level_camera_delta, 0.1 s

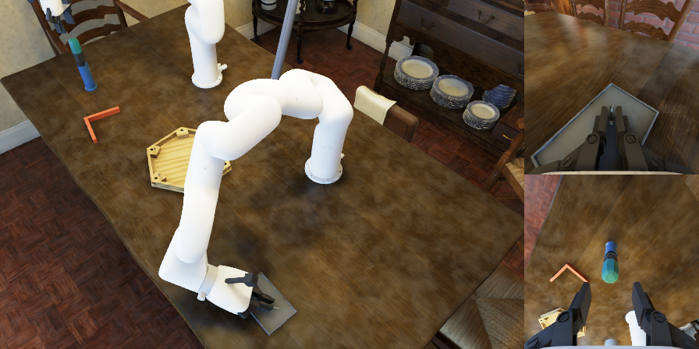R -700 799 1368, -1 100 0, 20 0 98, 56. L 5 1057 446, 88 45 -17, -19 0 -98, 11. Camera 1084, 0 77 64, 100 0 0

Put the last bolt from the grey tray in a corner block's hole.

R500500500 L500500500500500500489
